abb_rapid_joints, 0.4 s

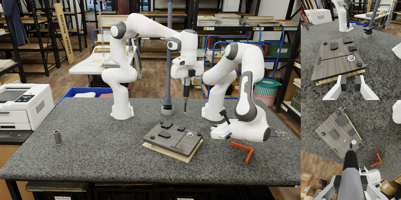R joints 8 -6 45 111 3 71 27, 375 86 414, 3 1 -100, -42 91 0, 32. L joints -20 32 18 109 35 99 32, 513 240 192, -67 -68 -31, -71 71 -1, 13. Camera 1585 -92 879, -90 -3 -44, -3 100 0
T_ROB_R: MoveAbsJ [7.8,-5.6,45.4,111.3,3.4,71.1,27.0], vmax, fine, tool0;
T_ROB_R: g_MoveTo 32.4;
T_ROB_L: MoveAbsJ [-19.7,32.0,18.5,108.7,35.2,99.3,31.9], vmax, fine, tool0;
T_ROB_L: g_MoveTo 13.4;

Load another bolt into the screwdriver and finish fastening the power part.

T_ROB_R: MoveAbsJ [8.6,-14.0,48.3,125.4,10.5,63.1,26.3], vmax, fine, tool0;
T_ROB_R: g_MoveTo 22.3;
T_ROB_L: MoveAbsJ [-19.7,27.4,16.1,110.9,18.6,98.6,22.2], vmax, fine, tool0;
